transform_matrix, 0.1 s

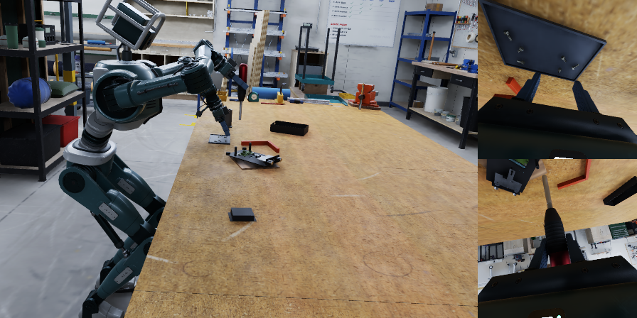R 487 -22 285, 78 13 -62, -17 99 0, 34. L 434 230 34, 45 2 -89, -4 100 0, 64. Base. Camera 413 -1718 511, 4 95 -30, 100 -2 6
right matrix: -0.608 -0.172 0.775 0.487 -0.109 0.985 0.133 -0.022 -0.787 -0.004 -0.617 0.285; gripper: 0.034
left matrix: -0.891 -0.043 0.452 0.434 -0.038 0.999 0.020 0.230 -0.452 0.001 -0.892 0.034; gripper: 0.064
base: 0.000 0.000 0.000

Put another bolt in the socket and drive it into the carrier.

right matrix: -0.607 -0.172 0.776 0.486 -0.109 0.985 0.133 -0.022 -0.788 -0.004 -0.616 0.286; gripper: 0.000
left matrix: -0.891 -0.043 0.452 0.434 -0.038 0.999 0.020 0.230 -0.452 0.001 -0.892 0.032; gripper: 0.057
